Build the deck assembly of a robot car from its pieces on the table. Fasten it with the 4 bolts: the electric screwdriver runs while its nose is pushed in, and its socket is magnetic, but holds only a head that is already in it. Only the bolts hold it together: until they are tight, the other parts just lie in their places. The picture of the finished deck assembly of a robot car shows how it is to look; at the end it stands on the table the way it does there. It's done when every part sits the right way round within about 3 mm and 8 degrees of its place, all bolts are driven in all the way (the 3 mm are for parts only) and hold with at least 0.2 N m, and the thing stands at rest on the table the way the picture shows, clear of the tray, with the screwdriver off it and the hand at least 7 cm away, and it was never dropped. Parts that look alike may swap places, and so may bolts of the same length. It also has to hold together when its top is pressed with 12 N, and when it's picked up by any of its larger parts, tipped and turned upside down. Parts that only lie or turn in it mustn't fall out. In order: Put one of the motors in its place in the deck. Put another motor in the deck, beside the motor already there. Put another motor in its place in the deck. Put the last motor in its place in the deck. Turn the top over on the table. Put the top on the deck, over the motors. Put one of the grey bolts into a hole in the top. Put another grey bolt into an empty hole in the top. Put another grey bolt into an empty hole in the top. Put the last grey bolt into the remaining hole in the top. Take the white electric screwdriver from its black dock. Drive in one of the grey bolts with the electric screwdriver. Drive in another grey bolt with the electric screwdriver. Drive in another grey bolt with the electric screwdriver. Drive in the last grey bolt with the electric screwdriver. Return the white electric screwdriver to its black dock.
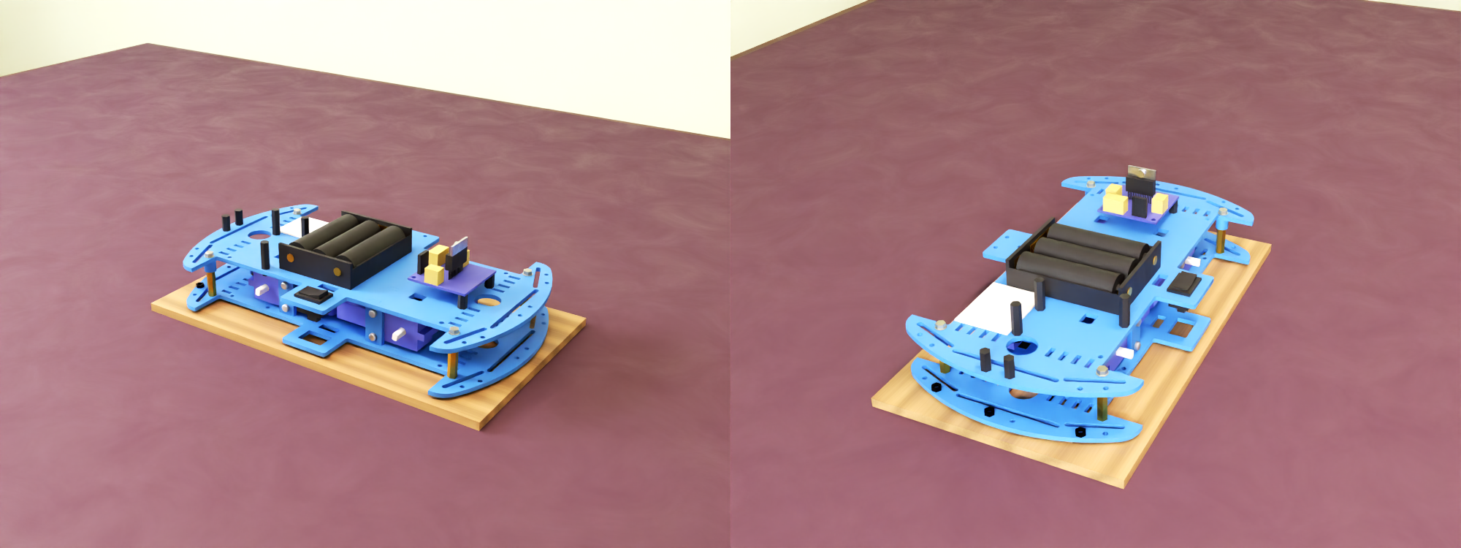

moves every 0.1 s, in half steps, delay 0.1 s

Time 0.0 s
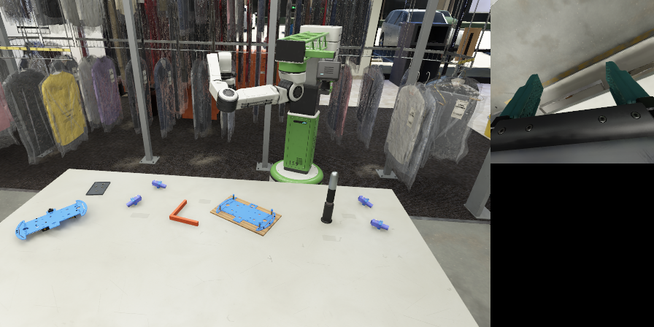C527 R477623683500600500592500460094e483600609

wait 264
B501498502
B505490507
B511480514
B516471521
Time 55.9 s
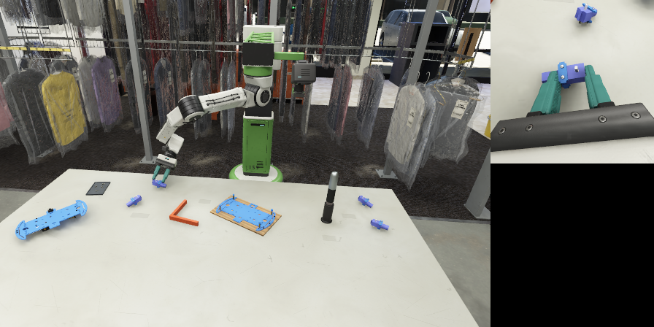C527 R398693574474555421405470511037e446599574

R501470498
R500472500
R500474500
R498474499
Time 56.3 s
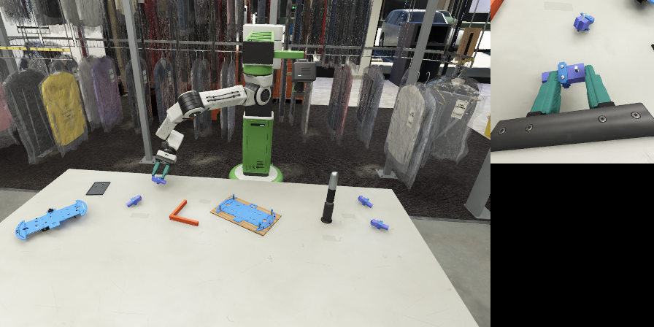C527 R398687574474555421405470511037e446594573

R500480500
R502488501
hold
hold
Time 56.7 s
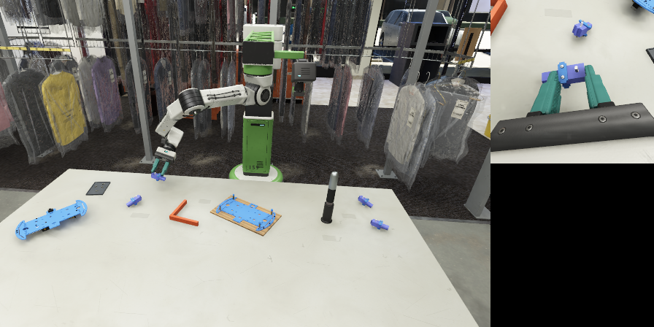C527 R399683574474555421405470511037e447592573

hold
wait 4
B503500500
B511500500
B520499501
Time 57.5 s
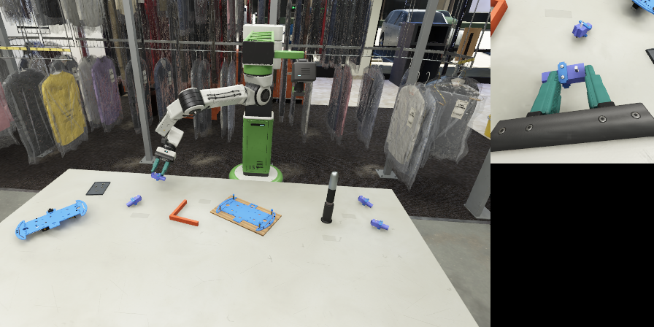C527 R398683573474555421405470511037e447592571

B526499501
B529499501
B528499501
B524499501
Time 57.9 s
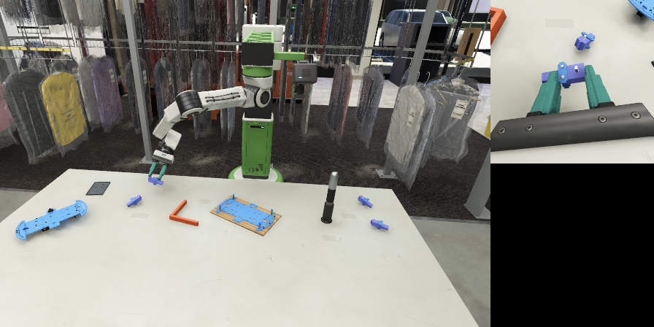C527 R397683561474555421405470510037e446592558

B516500501
hold
hold
hold
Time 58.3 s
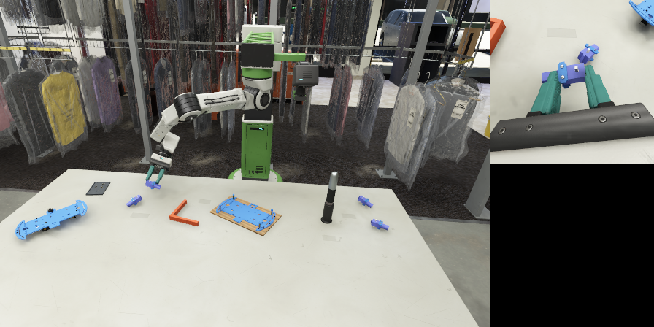C527 R397683555474555421405470510037e445592554

hold
hold
hold
hold
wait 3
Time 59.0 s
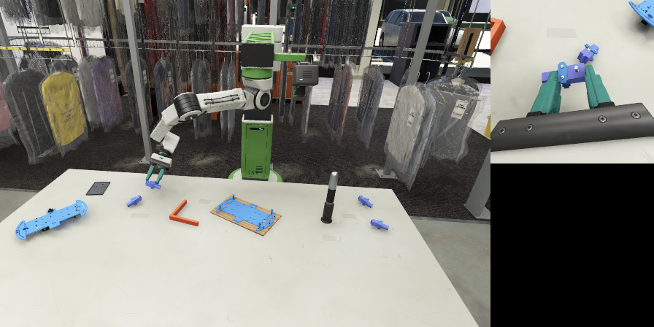C527 R397683555474555421405470510037e445592554

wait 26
R502500501
R509500497500498494500
R521498492502496486500
R536498484505494476500
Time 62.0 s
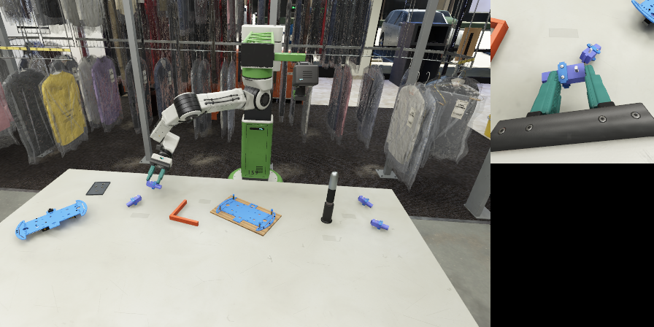C527 R399683555478557421404475509037e446591553

R551498478507492469500
R568498470511490457500
R581498466516488448500e534482464
R596498460523488444500
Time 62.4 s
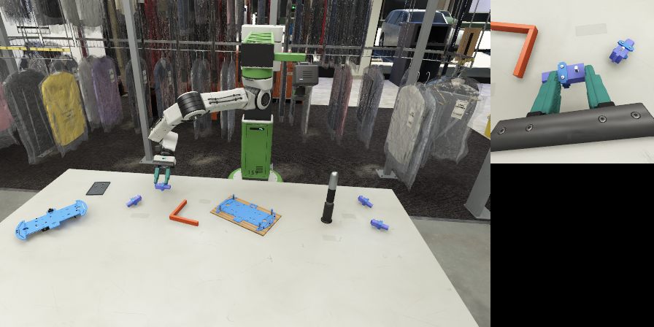C527 R416683548506568427400509500037e452588547

R607496457532488443500
R613494457540490443500e577484438
R613492459545494449500
R608492460553496458500
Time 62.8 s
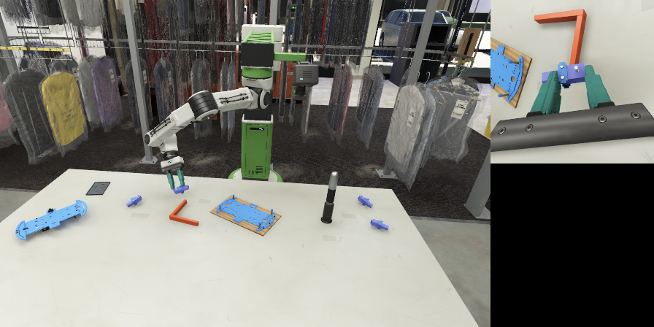C527 R436682540535577446410543502037e468585534

R606494461559496464500e610496440
R603494463563500473500
R599494463564502482500
R599494463565502493500e637512462
